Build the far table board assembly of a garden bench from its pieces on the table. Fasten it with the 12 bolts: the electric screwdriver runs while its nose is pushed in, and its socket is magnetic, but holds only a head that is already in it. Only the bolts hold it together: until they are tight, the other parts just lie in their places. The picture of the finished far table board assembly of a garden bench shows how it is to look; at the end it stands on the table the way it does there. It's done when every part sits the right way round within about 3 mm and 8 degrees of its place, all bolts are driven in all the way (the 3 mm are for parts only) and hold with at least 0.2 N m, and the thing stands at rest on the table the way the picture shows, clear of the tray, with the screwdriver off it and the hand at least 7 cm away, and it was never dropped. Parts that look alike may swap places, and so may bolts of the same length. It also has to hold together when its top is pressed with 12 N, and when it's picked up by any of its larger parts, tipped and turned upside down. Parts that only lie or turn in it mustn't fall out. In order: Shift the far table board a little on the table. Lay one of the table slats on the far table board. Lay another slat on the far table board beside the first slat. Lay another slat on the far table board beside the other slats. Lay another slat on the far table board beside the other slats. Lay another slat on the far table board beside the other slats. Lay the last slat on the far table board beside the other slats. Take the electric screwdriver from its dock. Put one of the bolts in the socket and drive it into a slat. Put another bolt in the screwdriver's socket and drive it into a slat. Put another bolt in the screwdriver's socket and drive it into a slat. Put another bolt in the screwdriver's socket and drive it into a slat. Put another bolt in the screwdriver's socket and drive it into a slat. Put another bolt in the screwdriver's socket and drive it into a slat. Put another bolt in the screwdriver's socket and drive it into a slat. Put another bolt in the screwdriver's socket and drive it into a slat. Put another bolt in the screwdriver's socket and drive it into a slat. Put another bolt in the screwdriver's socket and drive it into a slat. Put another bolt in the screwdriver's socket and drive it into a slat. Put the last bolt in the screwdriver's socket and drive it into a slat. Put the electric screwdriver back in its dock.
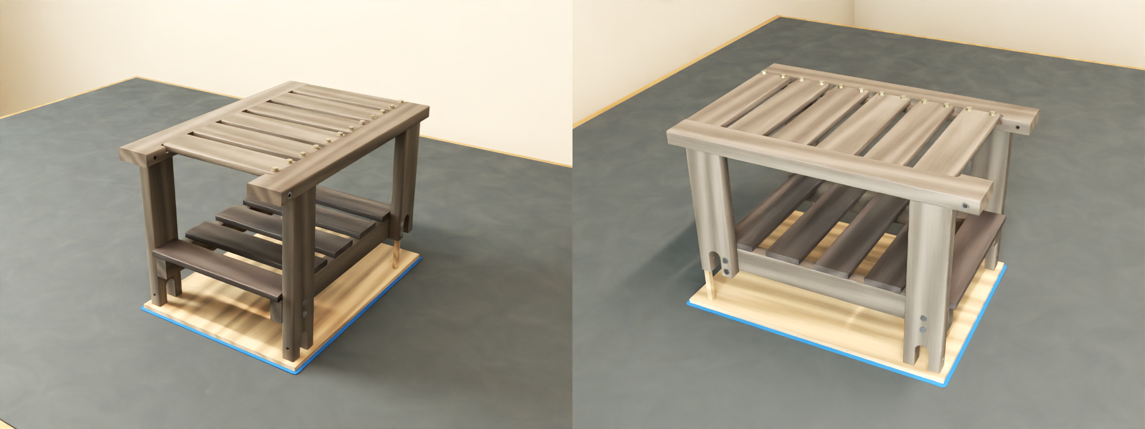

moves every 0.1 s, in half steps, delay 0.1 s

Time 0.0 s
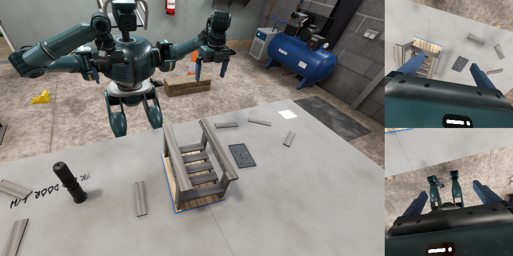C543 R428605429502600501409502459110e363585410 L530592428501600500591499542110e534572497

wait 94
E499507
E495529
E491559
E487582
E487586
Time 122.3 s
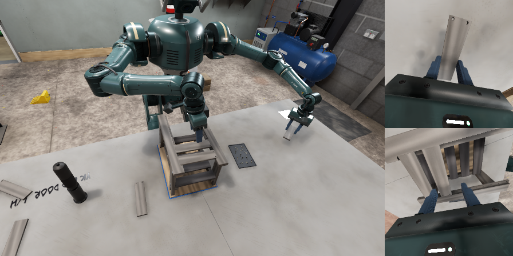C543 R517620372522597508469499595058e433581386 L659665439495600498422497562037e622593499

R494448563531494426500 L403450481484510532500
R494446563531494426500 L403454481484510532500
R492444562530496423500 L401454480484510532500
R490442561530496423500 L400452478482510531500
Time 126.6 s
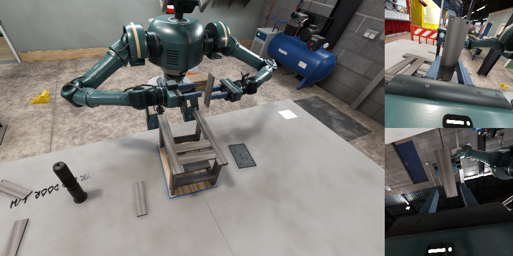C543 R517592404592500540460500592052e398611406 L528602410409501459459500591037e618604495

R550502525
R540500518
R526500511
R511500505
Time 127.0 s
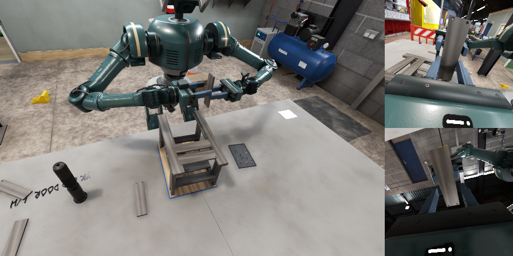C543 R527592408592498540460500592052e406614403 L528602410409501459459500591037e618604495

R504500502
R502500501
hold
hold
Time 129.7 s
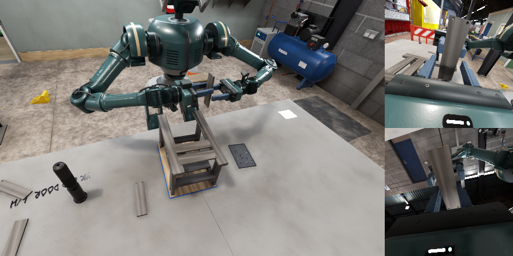C543 R529592409592498540460500592037e407614402 L528602410409501459459500591058e618604495

R478502486498500505500 L523500512
R472510470490500526500 L539500520
R472522455483500547500 L550498525
R479540449476500564500 L549500522
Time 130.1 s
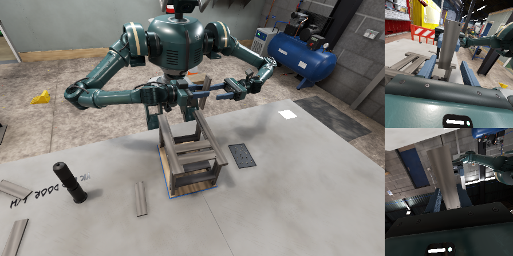C543 R524594404591512539460499592037e404609401 L535602413409501459459500591058e619604500

R484556447473502576500 L541500516
R484564447471504581500 L525500509
R481564448469506580500 L510500502
R479562449467506579500e577430464 L502500501
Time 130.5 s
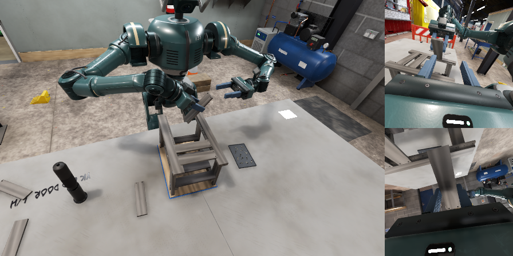C543 R520607393568567530463496593037e409591393 L542602416409501459459500591058e620602508

R479558449467506579500 L502500501
R478556451467506579500
R478552455468506571500
R484548467478502549500
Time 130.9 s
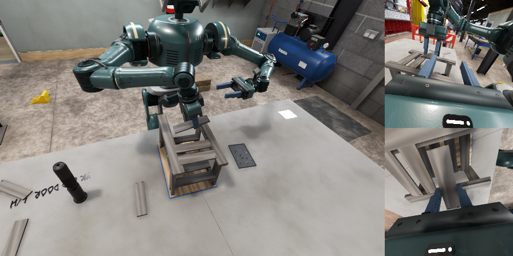C543 R515620382519598506470500595037e428578386 L543602417409501459459500591058e620602508

R491540481489500526500
R496526494496500509500
R498512499
hold
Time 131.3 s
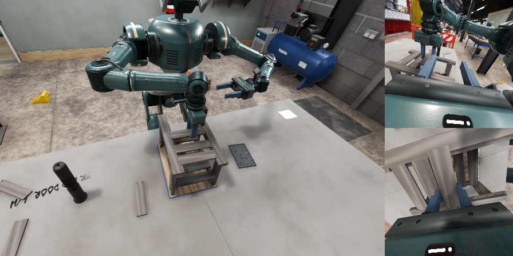C543 R513627377501600498471502596037e438576385 L543602417409501459459500591058e620602508

hold
hold
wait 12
R502502501500500500509
R505506504502500495500
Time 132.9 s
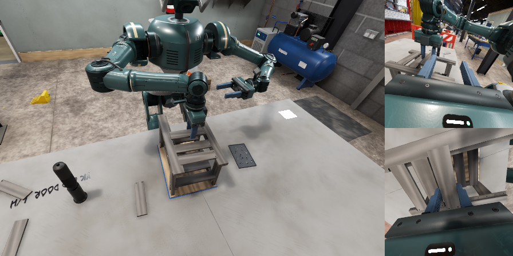C543 R513627377501600498471502596037e438576385 L543602417409501459459500591058e620602508

R510510507502500490500
R509514509503500488500
R508518508505500489500
R505516504
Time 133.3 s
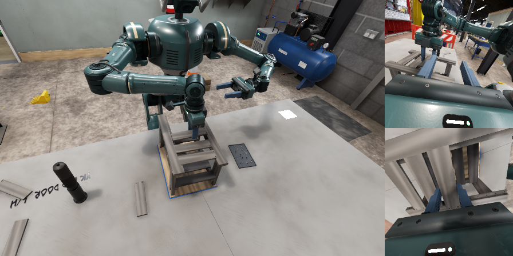C543 R515629379508600500471502596038e436578385 L543602417409501459459500591058e620602508

R502512501
R499506497
R498502495
R496502494
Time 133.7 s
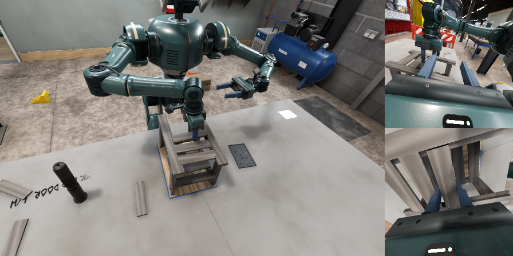C543 R515632379509600501471502596038e435580385 L543602417409501459459500591058e620602508

R495502496498500504500
R497504497497500507500
R500506496496500509509
R500506496496500509500
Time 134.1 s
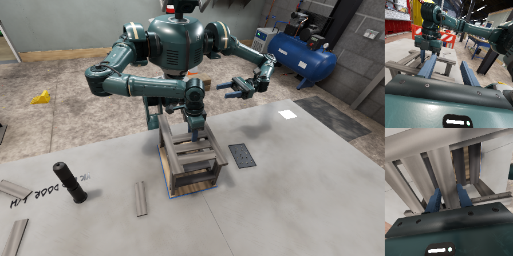C543 R515632378506600500471502596038e436580385 L543602417409501459459500591058e620602508

R499506497497500507500
R498504499498500505500
R498502499499500502514
R498502499500500500504
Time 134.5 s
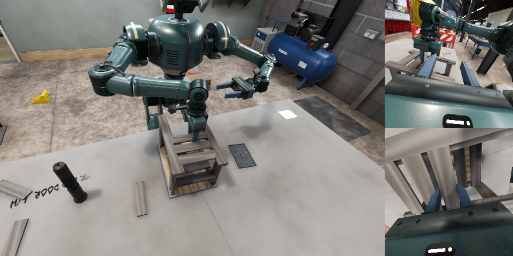C543 R515633378501600498471502596042e439579385 L543602417409501459459500591058e620602508

hold
R502500501500500500497
hold
R500500500500500500497
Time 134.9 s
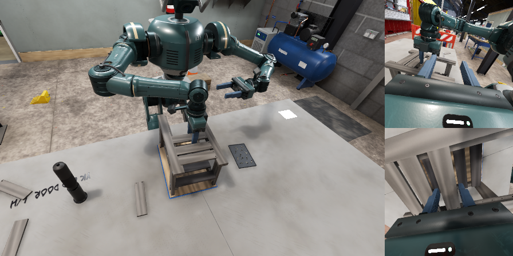C543 R515633378501600498471502596047e439580385 L543602417409501459459500591058e620602508

hold
hold
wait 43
R499494502
R499488502
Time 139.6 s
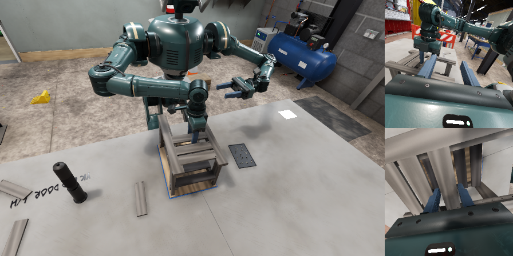C543 R515633378502600498471502596042e439580385 L543602417409501459459500591058e620602508

R500478500
R503470499
R501460498
R500452500
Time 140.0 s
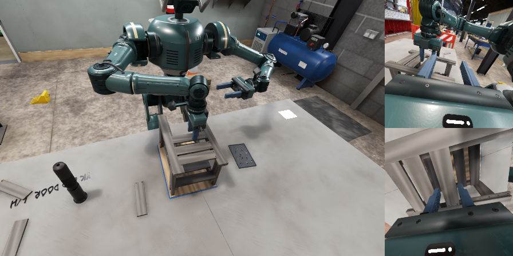C543 R515629378502600498471502596042e439578385 L543602417409501459459500591058e620602508

R500458500
R500472500
R500486500
hold
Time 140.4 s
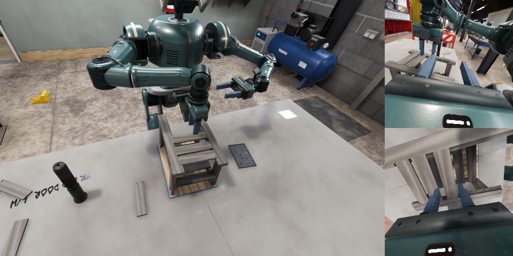C543 R515620378502600498471502596042e439574385 L543602417409501459459500591058e620602508

hold
R500500500
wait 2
B500498500
B500494500
B500490500
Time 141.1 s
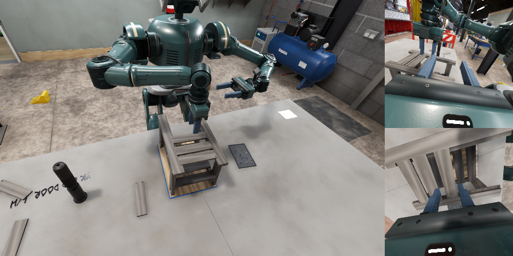C543 R515620378501600498471502596042e439573385 L542602416409501459459500591058e620602508

B500486500
B500482500
B500479500
B501476500
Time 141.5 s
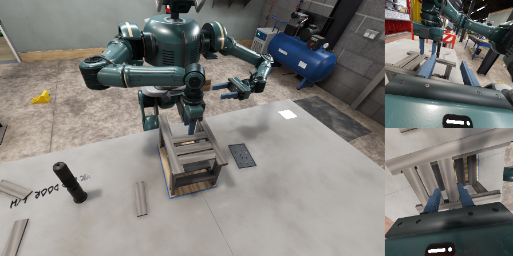C543 R509620375501600498471502596042e434573383 L537602414409501459459500591058e615602505

B501473500
B500470500
B500468500
B501466500
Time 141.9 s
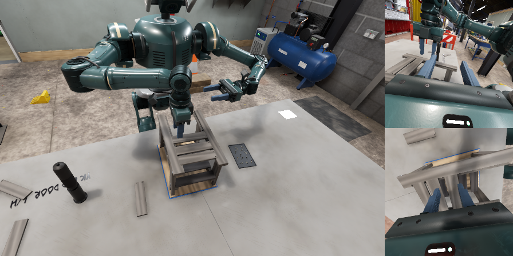C543 R499620370501600498471502596042e423573378 L526602409409501459459500591058e604602500

B501465500
B500464501
B500463501
B501462500
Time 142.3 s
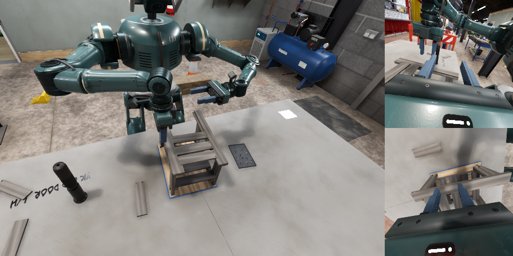C543 R485620364501600498471502596042e409573371 L512602402409501459459500591058e590602494

B501462500
B501463500
B500464500
B500465500
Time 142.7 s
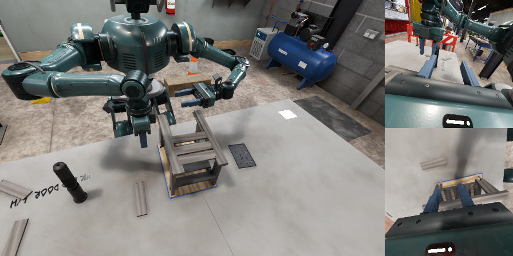C543 R469620357502600498471502596042e394573364 L497602395409501459459500591058e575602487

B500467500
B501469500
B501472500
B500474500
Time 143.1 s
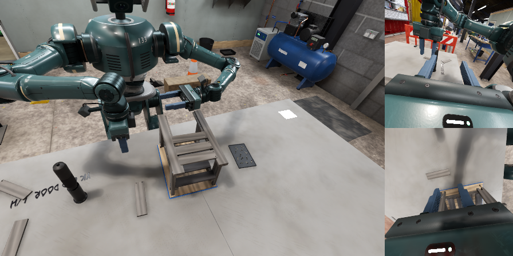C543 R456620350502600498471502596042e380573358 L483602389409501459459500591058e561602481

B500477500
B500481500
B500484500
B500488500
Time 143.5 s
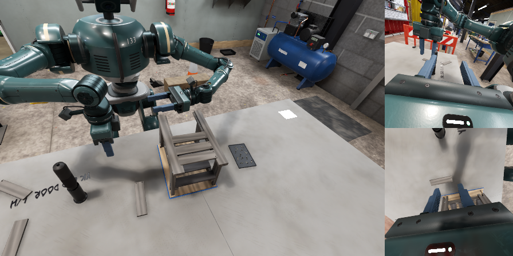C543 R446620346502600498471502596042e371573354 L474602385409501459459500591058e552602476

B501491500
B500495500
hold
hold
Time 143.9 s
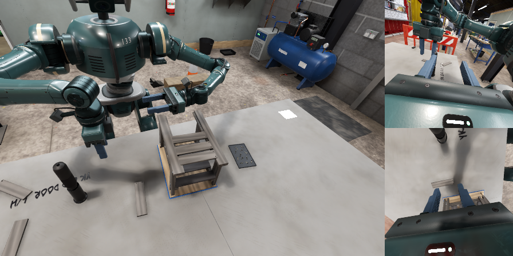C543 R443620344502600498471502596042e367573352 L470602383409501459459500591058e548602475

hold
hold
hold
hold
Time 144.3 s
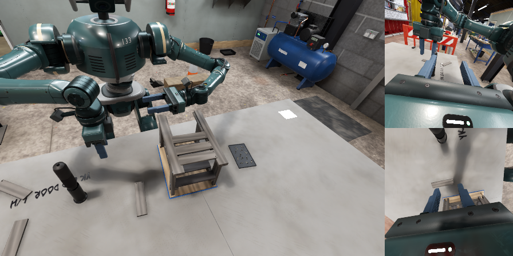C543 R443620344502600498471502596042e367573352 L470602383409501459459500591058e548602475

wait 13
R496500500500500500516
R483498499
R466496498500502500500
R443492496500506500500
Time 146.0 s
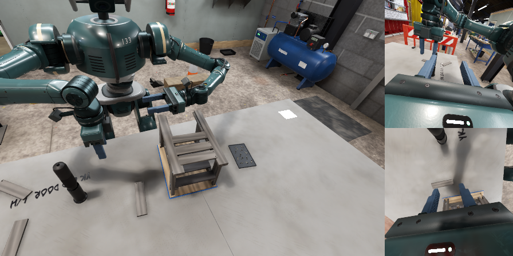C543 R441620344501600498471502596052e366573352 L471602383409501459459500591058e548602475

R422490494500508500500
R407490493500512500500
R399492495502516501500
R399492495502518501500
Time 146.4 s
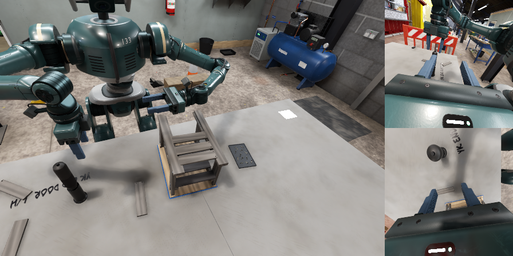C543 R425618343502600497477503597058e350574354 L470602383409501459459500591058e548602475

R402498494499518502500
R402508494499518502500
R404518494502518501500
R404528494502518501500
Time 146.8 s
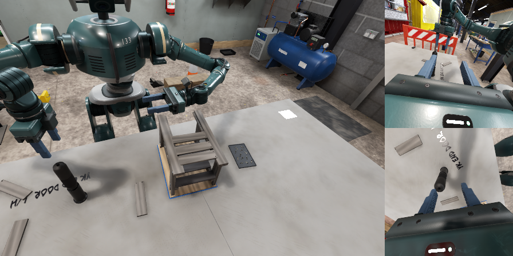C543 R403617342501600497490503599058e330575362 L470602383409501459459500591058e548602475

R408538494499516502500
R417548496499516502500
R421556495502518501500
R422560494502518501500
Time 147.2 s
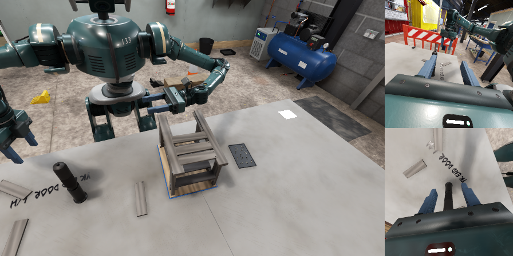C543 R382626341500600497504503600058e314579374 L470602383409501459459500591058e548602475

R424560493500518500500
R424562494500516500500
R425566497500516500500
R427570496499518502500
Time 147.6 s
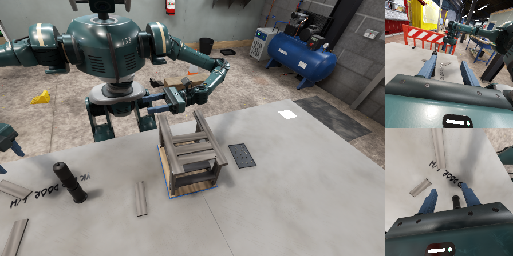C543 R365639339500600498517502599058e305581385 L470602383409501459459500591058e548602475

R434572495499518502500
R447578496500514500500
R461576498498508499500
R478564499
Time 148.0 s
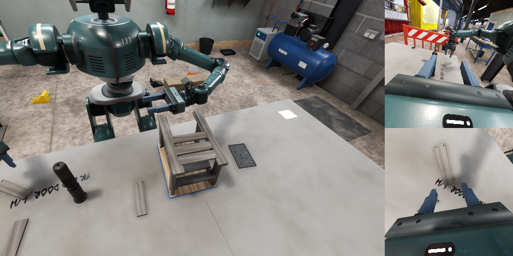C543 R351656338500600498529502596058e301581392 L470602383409501459459500591058e548602475

R491546500
R500524500
R503508499
R503504499
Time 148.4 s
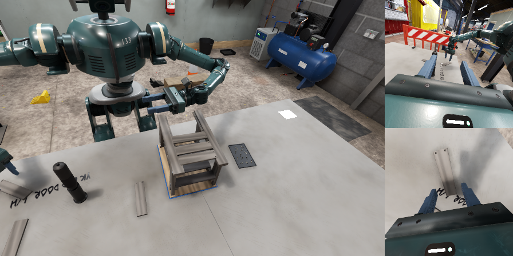C543 R348666338500600498530502595058e301583391 L470602383409501459459500591058e548602475

hold
hold
R500500500500502500500
hold
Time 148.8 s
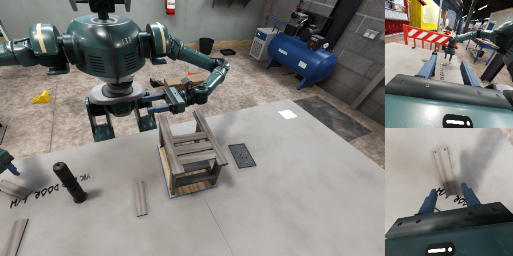C543 R348667338500600498530502595058e302583391 L470602383409501459459500591058e548602475

hold
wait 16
R500500500500500500494
R500504500
R500512500
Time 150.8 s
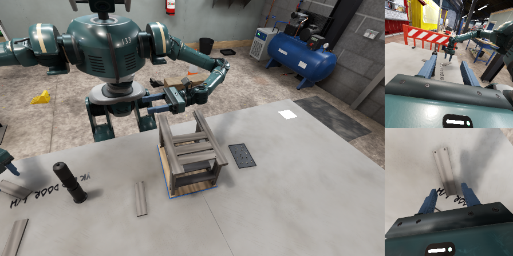C543 R348667338500600498531502595056e302583391 L470602383409501459459500591058e548602475

R500524500
R499536497500498500500
R499544497
R501548498
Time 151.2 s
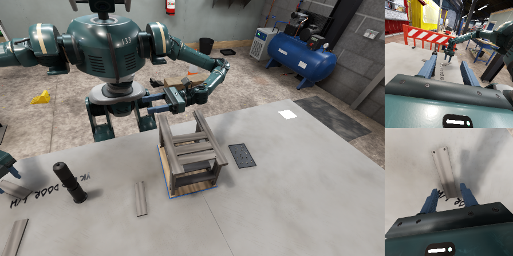C543 R348672338500600498531502595052e303584389 L470602383409501459459500591058e548602475

R501540498
R500528500500500500500e508502486
R500516500
R501508498
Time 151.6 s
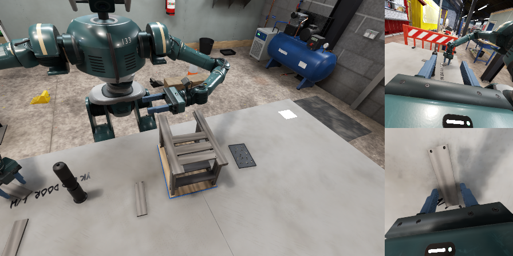C543 R348681338500600498530502595052e305586386 L470602383409501459459500591058e548602475

R499506502
R499504502
hold
hold
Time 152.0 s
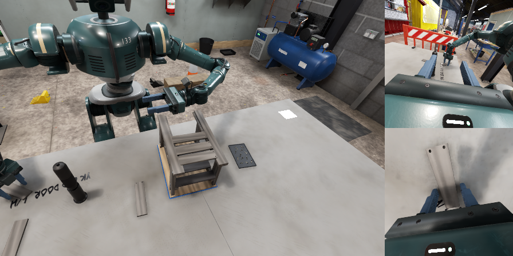C543 R348682338500600498530502595052e305586385 L470602383409501459459500591058e548602475

R500500500500500500479
hold
hold
hold
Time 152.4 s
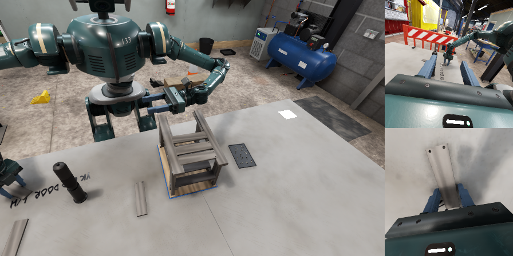C543 R348682338500600498530502595038e305586385 L470602383409501459459500591058e548602475

hold
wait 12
R500492500 L502494501
R502482501 L505486504
R504464500 L508472506
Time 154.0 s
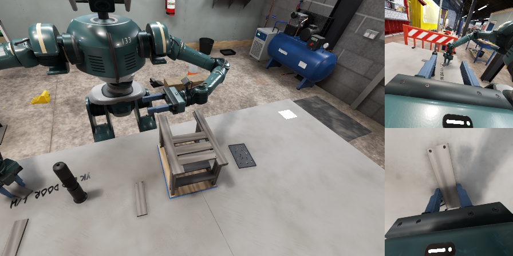C543 R348682338500600498530502595037e305586386 L471601383409501459459500591058e548601475

R508448501501502498500 L511460505
R523434508502510495500 L504462502
R542426514508522488500 L493470497
R560424518513536480500 L489484495
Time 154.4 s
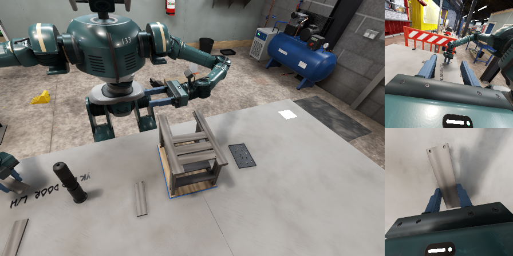C543 R351671339502600498533501594037e303583389 L472594384409501459459500591058e549598476

R570426520520546474500 L493496497
R575428524525552474500 L496500498499500502500
R576432527527554473500 L496500498
R576434525532552473500
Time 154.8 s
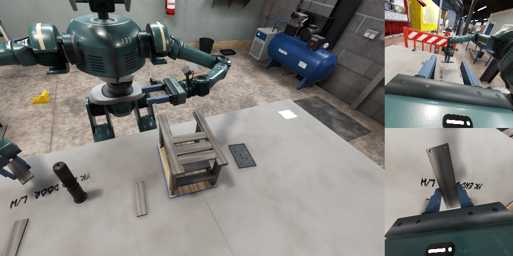C543 R365654343520598508561481577037e302582390 L470592383409501459459500591058e549598474

R576434525534552473500
R578434526537550477500
R577432528540548479500
R577430530544544480500
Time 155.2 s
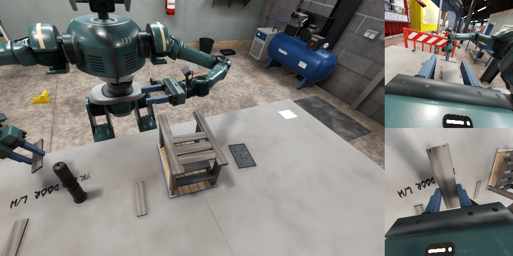C543 R382640349544588519578452540037e302581389 L470592383409500459459500591058e549599474

R577430530548544482500
R575430529549542483500
R573430528552538482500
R574430526556536483500
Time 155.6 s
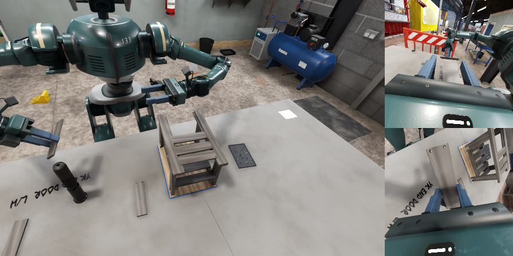C543 R398625356563571530576436493037e304581387 L470592383409500459459500591058e549599474

R575430524557532486500e516494479
R576430525558528487500 Le500498500
R576434525558526487500e521498472
R579436524560524487500 Le503504499
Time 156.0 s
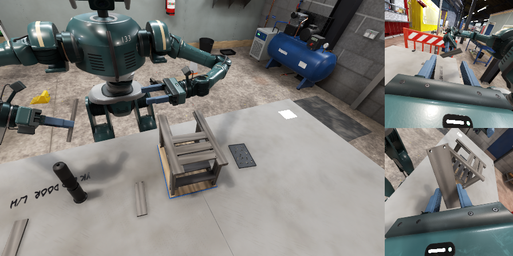C543 R415609363579549538562441448037e308581382 L470592383409500459459500591058e549598474

R580442527562520488500e531500465
R585458531564514489500 Le500504500
R589474531564512489500e549514454
R588498528557508490500
